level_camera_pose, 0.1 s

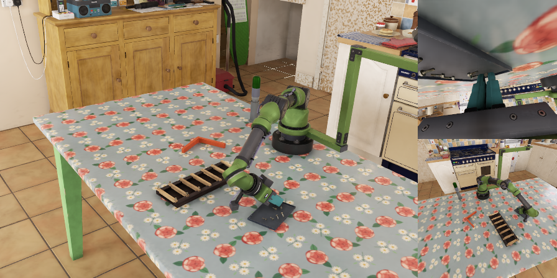R 237 793 1197, 68 63 36, -47 0 88, 6. Camera 814, 1 43 90, 100 -2 0
R559698549568563536453500588006

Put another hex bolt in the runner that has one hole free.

R559697549568563536453500588000
